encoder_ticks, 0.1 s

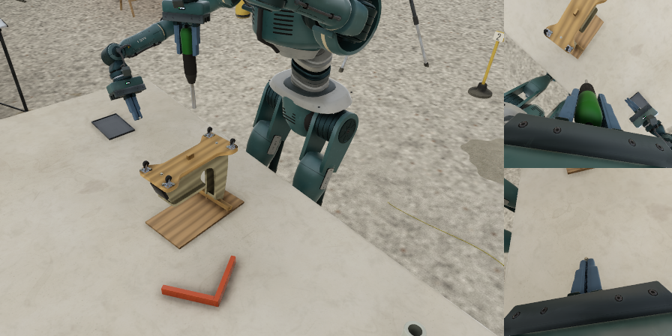R joints 25 55 -33 87 -87 77 -88, 437 -291 86, 1 57 -82, 99 12 9, 2. L joints 114 6 -91 98 -72 93 -54, 365 -42 372, 10 8 -99, 56 -83 -1, 34. Torso joints 441. Base. Camera 899 927 800, -49 -64 -60, -79 61 0
2327,2668,1674,3038,1053,2922,1047,2,3344,2115,1009,3169,1227,3104,1434,34,441,0,0,2048

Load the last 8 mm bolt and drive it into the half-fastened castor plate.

2255,2659,1714,3107,1127,2879,1078,0,3335,2087,1002,3155,1215,3090,1447,0,442,0,0,2048
